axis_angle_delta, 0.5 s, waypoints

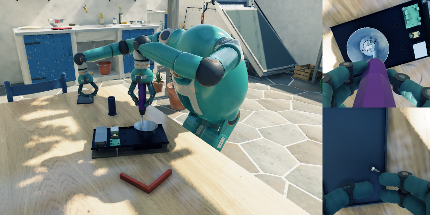R 497 -447 24, -13 8 -99, -95 27 15, 7, tips 0 -13 130, 12 11 131, -12 12 131. L 443 144 186, 3 2 -100, 76 -65 1, 23, tips 0 20 145, 12 -20 146, -12 -19 146. Base. Camera 892 1031 590, -48 -78 -39, -86 52 1

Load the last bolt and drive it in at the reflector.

right position: -0.2 -0.5 -2.1; gripper: 0.7; thumb: 0.0 0.0 0.0; index: 0.0 0.0 0.0; middle: 0.0 0.0 0.0
left position: 0.0 0.0 0.1; gripper: 0.8; thumb: 0.0 -1.4 -0.5; index: 0.0 1.2 -0.4; middle: 0.0 1.1 -0.4
base: 0.0 0.0 0.0
